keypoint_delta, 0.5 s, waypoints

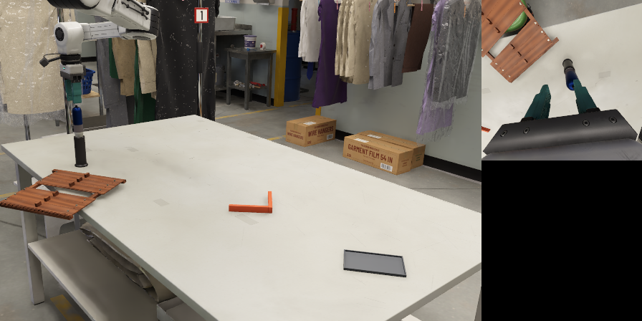R -578 384 1797, 1 100 0, -62 1 79, 46. Base. Camera 644, 1 32 95, 100 -3 0

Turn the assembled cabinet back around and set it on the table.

R494590322511497532517500480
